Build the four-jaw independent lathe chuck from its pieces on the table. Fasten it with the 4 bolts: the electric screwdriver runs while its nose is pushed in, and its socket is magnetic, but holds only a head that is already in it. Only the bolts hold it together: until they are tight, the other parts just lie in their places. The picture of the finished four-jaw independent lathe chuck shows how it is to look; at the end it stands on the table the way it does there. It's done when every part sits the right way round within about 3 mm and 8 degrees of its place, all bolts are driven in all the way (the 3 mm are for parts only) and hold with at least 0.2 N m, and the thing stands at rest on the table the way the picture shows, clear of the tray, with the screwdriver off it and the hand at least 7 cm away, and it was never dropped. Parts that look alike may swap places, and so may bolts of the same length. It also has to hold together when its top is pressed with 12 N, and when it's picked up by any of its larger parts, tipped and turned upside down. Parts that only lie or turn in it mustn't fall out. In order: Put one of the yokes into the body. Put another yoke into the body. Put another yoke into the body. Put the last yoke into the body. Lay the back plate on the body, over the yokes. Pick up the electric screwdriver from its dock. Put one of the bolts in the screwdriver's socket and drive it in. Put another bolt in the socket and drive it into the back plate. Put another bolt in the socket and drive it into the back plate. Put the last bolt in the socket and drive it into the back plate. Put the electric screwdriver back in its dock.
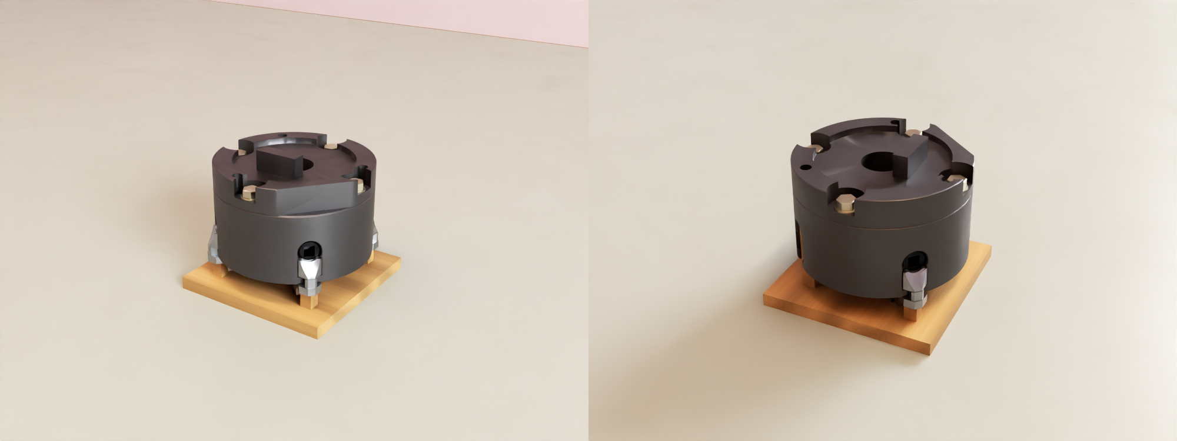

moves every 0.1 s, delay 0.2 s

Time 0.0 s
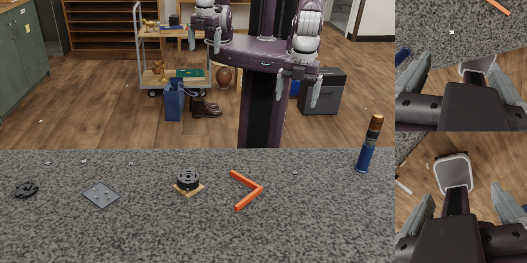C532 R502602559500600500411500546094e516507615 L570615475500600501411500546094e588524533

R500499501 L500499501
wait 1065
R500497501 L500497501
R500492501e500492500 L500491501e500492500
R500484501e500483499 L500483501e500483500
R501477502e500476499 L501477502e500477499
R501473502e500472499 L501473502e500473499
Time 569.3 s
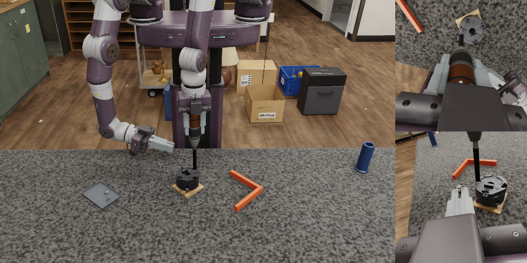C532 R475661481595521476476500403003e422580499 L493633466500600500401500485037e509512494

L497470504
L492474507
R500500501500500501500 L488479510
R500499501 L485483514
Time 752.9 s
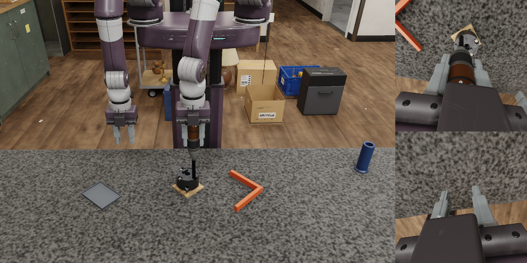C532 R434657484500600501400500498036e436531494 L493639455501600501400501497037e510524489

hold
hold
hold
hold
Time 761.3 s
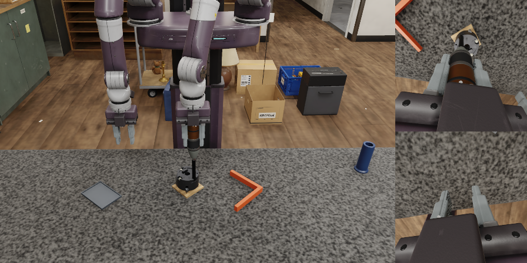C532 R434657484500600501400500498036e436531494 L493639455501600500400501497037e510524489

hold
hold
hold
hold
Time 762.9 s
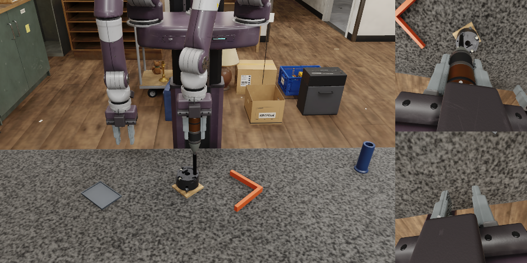C532 R434657484500600501400500498036e436531494 L495631455500600501400500497037e512516491

L532484507
L539487509
L544490511
L547491511
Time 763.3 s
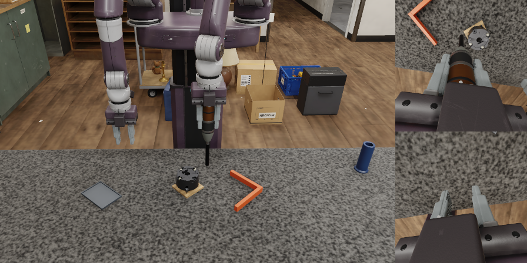C532 R434657484500600501400500498036e436531494 L508624458500600501400500497037e521508493

L548492511
L544493510
L538494509
L531494507
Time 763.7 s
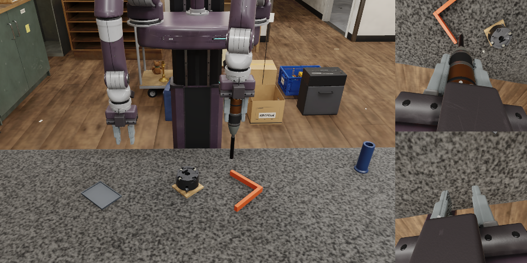C532 R434657484500600501400500498036e436531494 L528621463500600501400500497037e533502494

L524495506
L517496504
L510498503
L504498502
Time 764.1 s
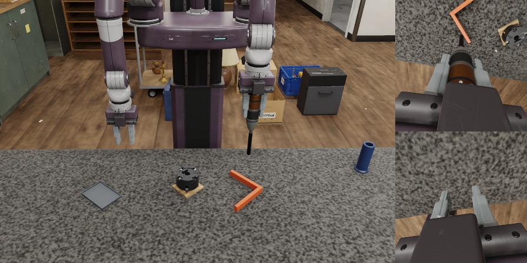C532 R434657484500600501400500498036e436531494 L538620465500600501400500497037e540500496

L501498502
hold
hold
hold
hold
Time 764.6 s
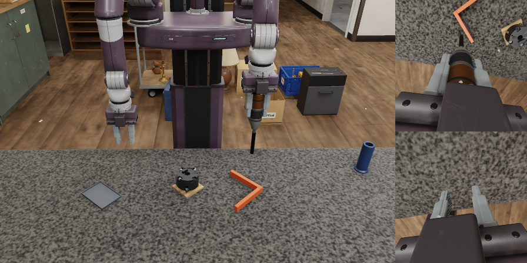C532 R434657484500600501400500498036e436531494 L539620465500600501400500497037e541500496

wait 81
R502500501500499500464
R507501501500497500500
R516503500500495500500
R526506498499491500500
R535508498499488500500
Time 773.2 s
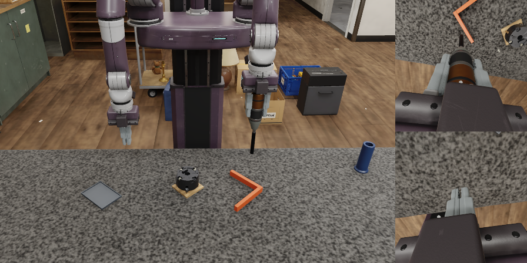C532 R437658484500600501400500494000e439532494 L539620465500600501400500497037e541500496

R542509497500485499500
R546510497500483499500
R548512497500483500500
R548512497499483500500
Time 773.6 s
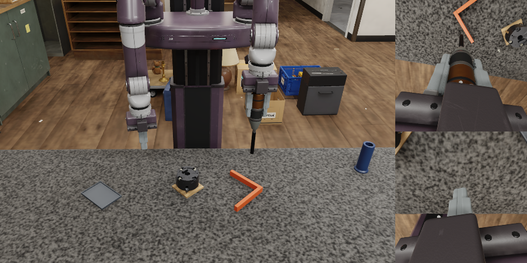C532 R455662482499600501404500473000e454536491 L539620465500600501400500497037e541500496

R548512497499483499500
R547512497500482499500e543511481
R547512497500482499500
R545512498500483499500e542512487
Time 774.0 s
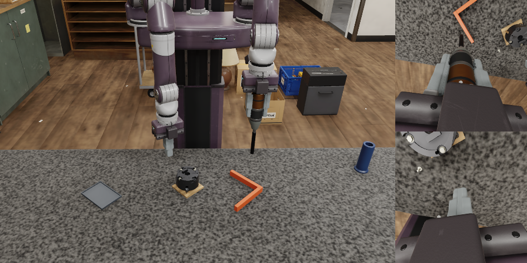C532 R476668479499600501414499449000e473542490 L539620466500600501400500497037e541500496

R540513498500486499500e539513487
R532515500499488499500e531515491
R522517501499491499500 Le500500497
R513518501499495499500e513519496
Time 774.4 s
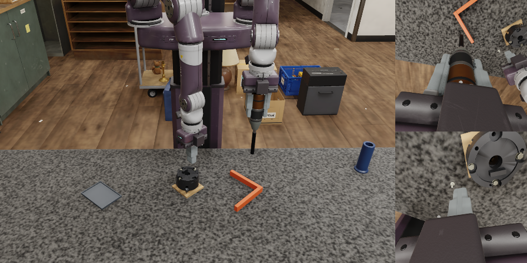C532 R494674477499600501427500431000e489548487 L540620465500600501400500497037e541500497

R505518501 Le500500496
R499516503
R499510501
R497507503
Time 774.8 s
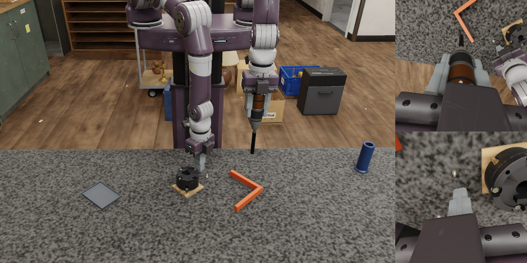C532 R497682477499600500431500428000e492556486 L540620465500600501400500497037e541499495

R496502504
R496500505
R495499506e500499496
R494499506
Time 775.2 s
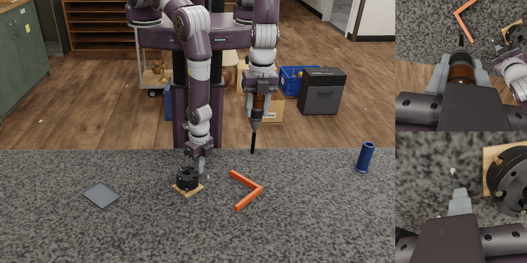C532 R496684479500600500431500428000e491558487 L540620465500600501400500497037e541500495

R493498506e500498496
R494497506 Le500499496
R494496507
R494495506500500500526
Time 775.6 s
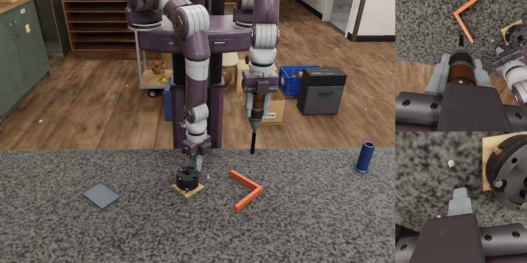C532 R494684481500600500431500428000e491557486 L540620465500600501400500497037e541500496

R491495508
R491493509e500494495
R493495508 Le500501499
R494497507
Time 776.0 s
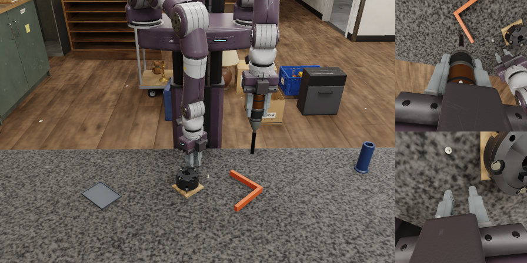C532 R491681484500600500431500428026e490554485 L540620465500600501400500497037e541500496

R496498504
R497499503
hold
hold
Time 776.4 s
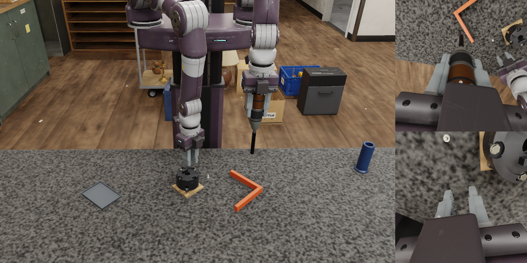C532 R489681485500600500431500428026e490554484 L540620465500600501400500497037e541500495

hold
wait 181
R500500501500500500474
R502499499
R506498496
